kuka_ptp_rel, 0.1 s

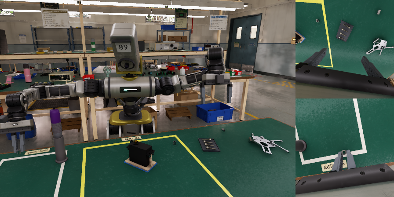R joints 123 97 -116 105 -91 77 -1, 397 -480 804, 34 7 -94, 18 -98 0, 14. L joints 149 75 -118 107 -75 102 -149, 385 379 981, 25 0 -97, -1 100 -1, 110. Torso joints 227. Base. Camera 1174 -16 1234, -95 10 -28, 11 99 -1

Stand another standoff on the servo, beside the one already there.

R: PTP_REL {A1 0.70, A2 1.17, A3 2.36, A4 3.47, A5 0.65, A6 3.27, A7 1.00}
R: GRIP(9.6)
